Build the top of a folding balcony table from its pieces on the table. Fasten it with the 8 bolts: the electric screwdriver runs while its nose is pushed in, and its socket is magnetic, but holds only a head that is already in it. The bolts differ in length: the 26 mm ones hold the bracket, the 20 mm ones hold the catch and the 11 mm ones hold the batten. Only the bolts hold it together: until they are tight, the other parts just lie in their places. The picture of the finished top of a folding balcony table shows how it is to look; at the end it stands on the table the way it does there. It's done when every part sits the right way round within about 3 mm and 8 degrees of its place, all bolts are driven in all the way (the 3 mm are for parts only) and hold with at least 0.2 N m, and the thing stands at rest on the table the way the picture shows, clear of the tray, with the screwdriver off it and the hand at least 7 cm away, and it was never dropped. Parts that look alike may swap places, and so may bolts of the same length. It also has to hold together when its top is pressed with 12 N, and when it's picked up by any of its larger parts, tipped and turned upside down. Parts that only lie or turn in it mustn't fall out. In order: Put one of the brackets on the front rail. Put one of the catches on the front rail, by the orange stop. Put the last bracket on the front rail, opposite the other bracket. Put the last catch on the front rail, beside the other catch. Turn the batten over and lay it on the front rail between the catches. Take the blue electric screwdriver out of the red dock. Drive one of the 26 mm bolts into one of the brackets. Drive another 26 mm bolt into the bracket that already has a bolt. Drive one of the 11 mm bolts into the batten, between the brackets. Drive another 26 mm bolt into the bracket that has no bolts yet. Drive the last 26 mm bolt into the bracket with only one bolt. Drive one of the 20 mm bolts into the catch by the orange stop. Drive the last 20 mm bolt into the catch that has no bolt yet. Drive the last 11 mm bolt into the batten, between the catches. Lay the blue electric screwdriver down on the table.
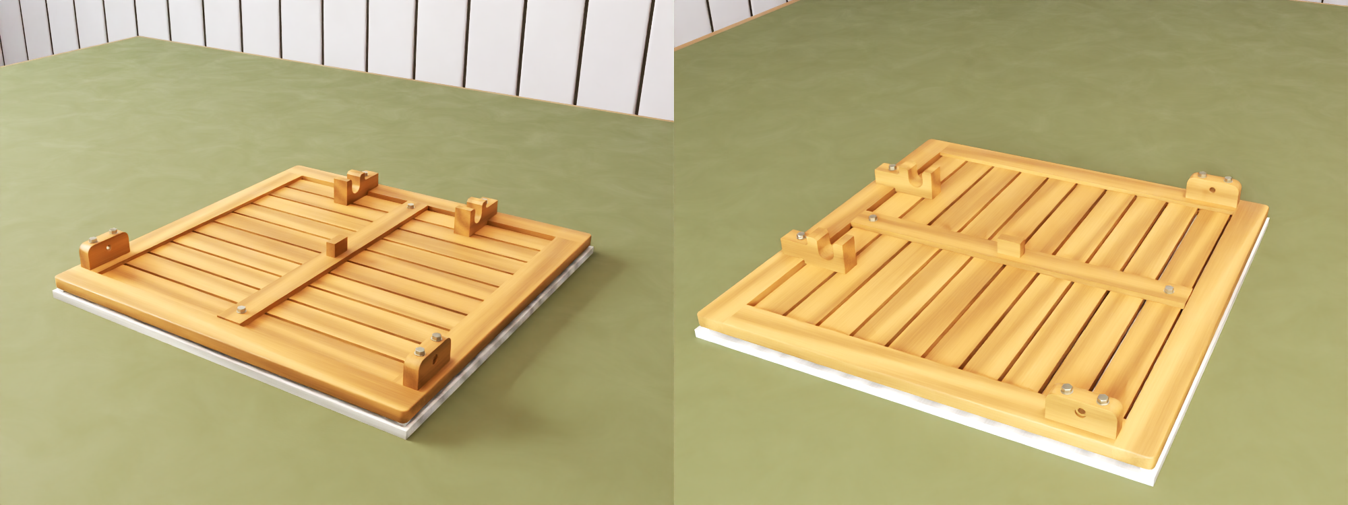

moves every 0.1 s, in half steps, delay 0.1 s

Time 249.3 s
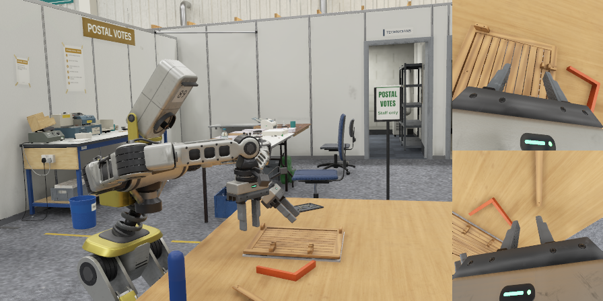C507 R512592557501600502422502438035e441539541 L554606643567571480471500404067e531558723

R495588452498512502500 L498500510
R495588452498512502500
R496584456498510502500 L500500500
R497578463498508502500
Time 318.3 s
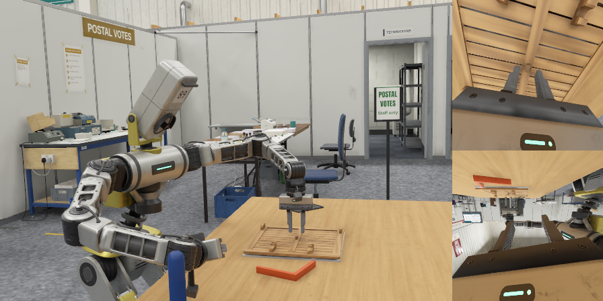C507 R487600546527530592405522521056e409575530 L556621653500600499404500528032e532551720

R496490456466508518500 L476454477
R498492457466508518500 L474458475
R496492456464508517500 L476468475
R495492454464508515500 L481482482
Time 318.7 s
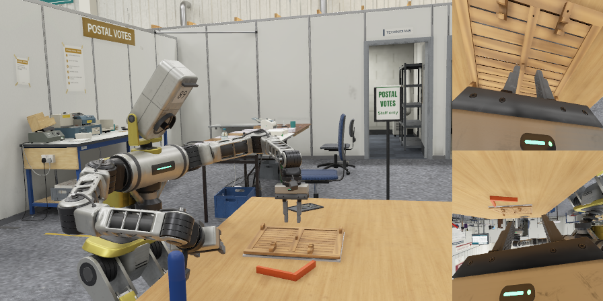C507 R486598536526555579404515522056e408568528 L552611649500600499404500528032e532548718

R493494454466508516500 L487490491
R493496454466508518500 L494496497
R493494454464508517500
R495494454464508517500
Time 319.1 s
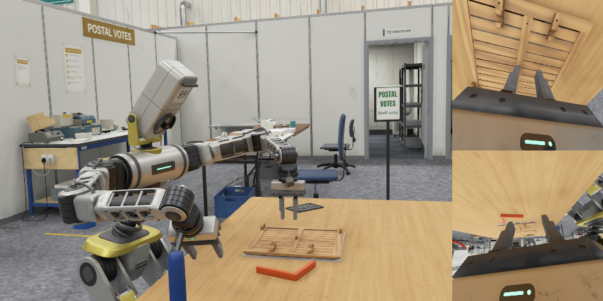C507 R484596527522576561403509524056e409562528 L549608647500600499404500528032e532546717

R495494454466508516500
R495490454466508516500
R494488456464508517500
R494490456464508517500
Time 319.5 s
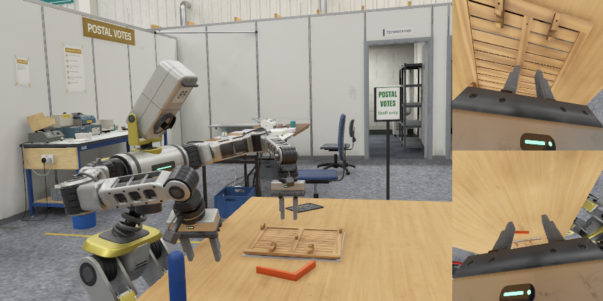C507 R483595517515591538404504528056e411556528 L549608647500600499404500528032e532546717

R494492456464508515500
R493490454466508516500e513472505
R491488453466508518500
R491488451464508517500
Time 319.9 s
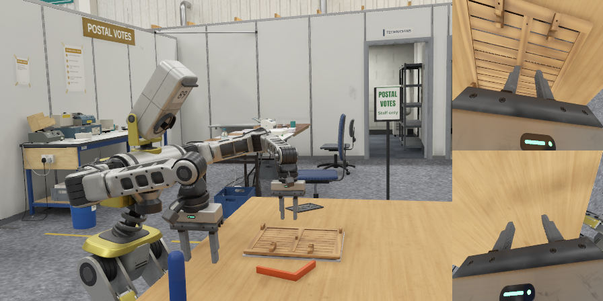C507 R482593507505599512406500533056e414551529 L549608647500600499404500528032e532547717

R493490452464508517500
R493492454466510518500
R493490454466508516500
R491490453464508515500
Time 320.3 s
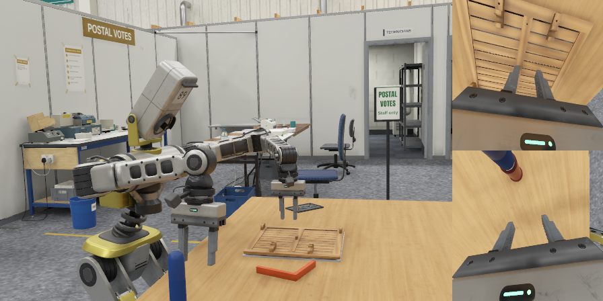C507 R480590497492599487408497540056e418548530 L549608647500600499404500528032e532547717

R491488453464508517500
R490488455464508517500
R492488456466508518500
R493490454466508516500
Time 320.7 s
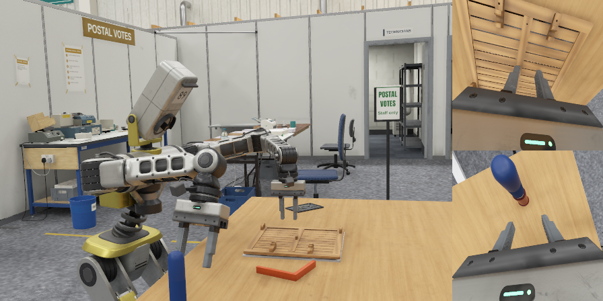C507 R478587486477589460412498547056e424545532 L549608647500600499404500528032e532547717

R494490456466508516500
R493492462471506515500
R494492470477504512500
R496494481484504507500
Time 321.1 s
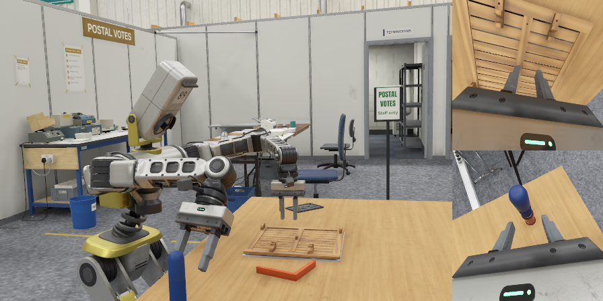C507 R477585478466576445414499551056e428546533 L549608647500600499404500528032e532547717

R496496489491502504500
hold
hold
hold
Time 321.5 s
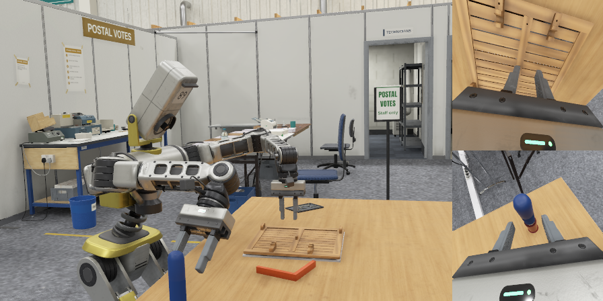C507 R476584475462571440415499553056e429546534 L549608647500600499404500528032e532547717

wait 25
R500502498
R499504496
R496510491
R490516488
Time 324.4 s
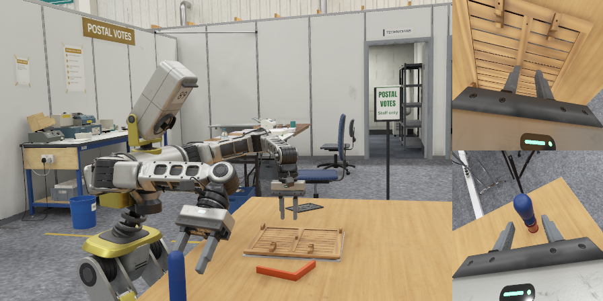C507 R475585474462571440415499553056e429546534 L549608647500600499404500528032e532547717

R487522483
R486526479
R486526477
R486524479
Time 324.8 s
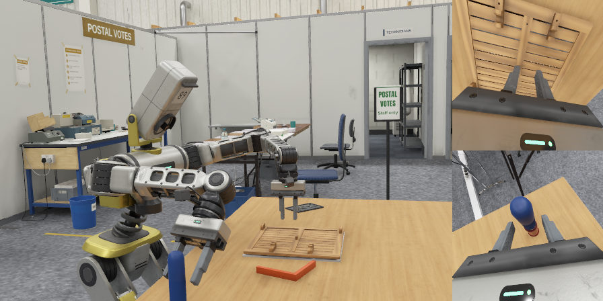C507 R473590471462571440415499553056e428548533 L549608647500600499404500528032e532547717

R491516486
R494510491
R497506495
hold
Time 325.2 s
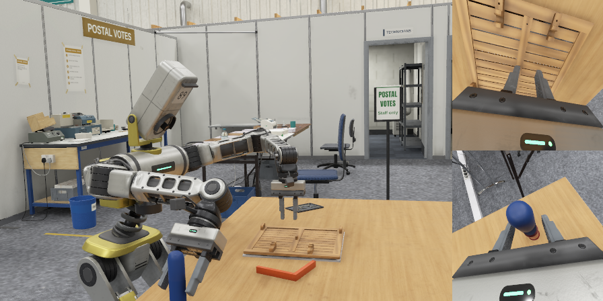C507 R471593468462571440415499553056e427550532 L549608647500600499404500528032e532547717

hold
R500500500500502500460
R500500500500502500460
R502500500500500500460
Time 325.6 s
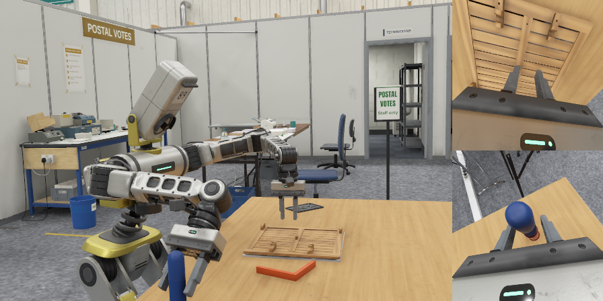C507 R471593468462571440415499553036e427550532 L549608647500600499404500528032e532547717

R500500502500500500490
R500500502500500500490
R500500502502500500490
hold
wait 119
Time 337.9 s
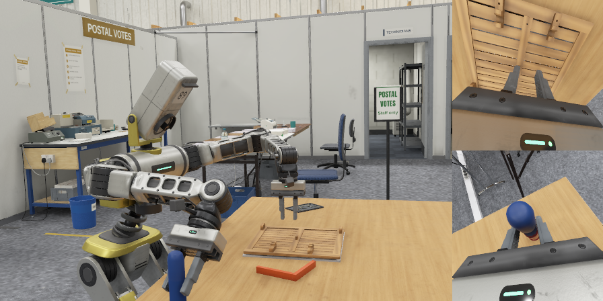C507 R471593468462571440415500553033e427550532 L549608647500600499404500528032e532547717

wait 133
R500496502
R500490502
R500476502
R500458502
R502444500
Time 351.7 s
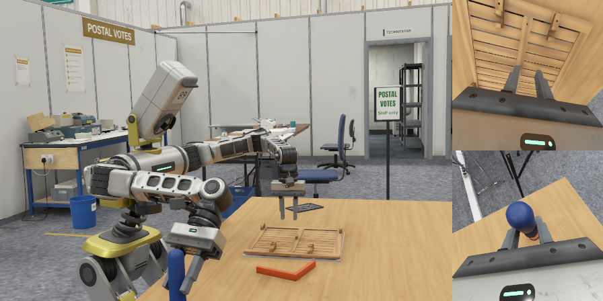C507 R471592468462571441415499553033e427549532 L549608647500600499404500528032e532547717

R502436500498500500500
R502432498
R498430498
R499430496
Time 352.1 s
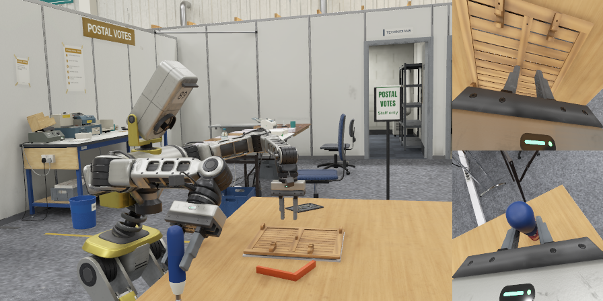C507 R471577468462571440415499553033e429543534 L549608647500600499404500528032e532547717

R499430496
R500436500498498500500
R502442511498492500500
R506458524500484500500
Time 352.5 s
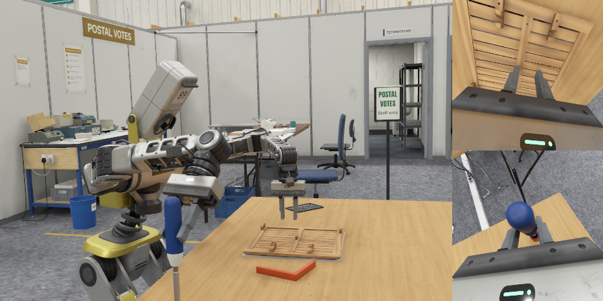C507 R471565467463571440415500553033e430538536 L549608647500600499404500528032e532547717

R509474538500476500500
R512490551500470500500
R513498560500466500500
R512504563500462500500
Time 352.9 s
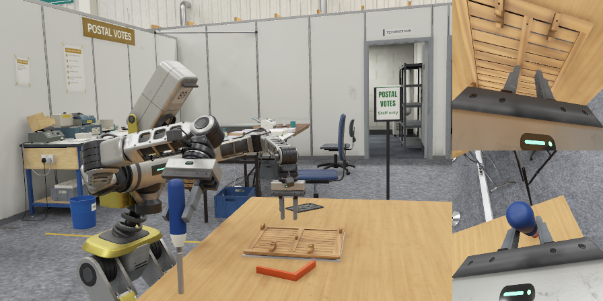C507 R473559476475570433406500535033e418535533 L549608647500600499404500528032e532547717

R514506564500462500500
R514508562500462500500
R516508564500462500500
R516510564500462500500
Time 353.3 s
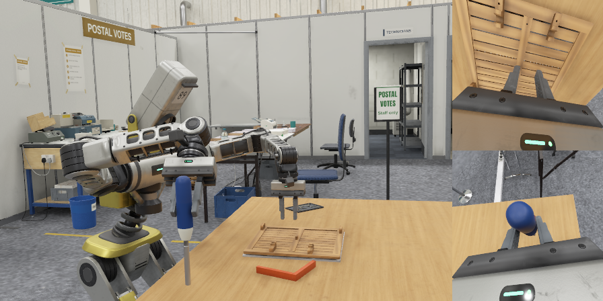C507 R476560488492570429401500511033e410536531 L549608647500600499404500528032e532547717

R514512564500462500500
R512514565500462500500
R514514566500462500500
R514514566500462500500
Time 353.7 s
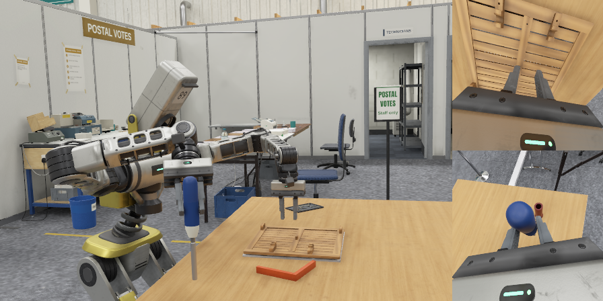C507 R479564503515570430402500479033e400539530 L549608647500600499404500528032e532547717

R514514566500462500500
R513514568500462500500e476504499
R513512568500462500500
R515512568500462500500
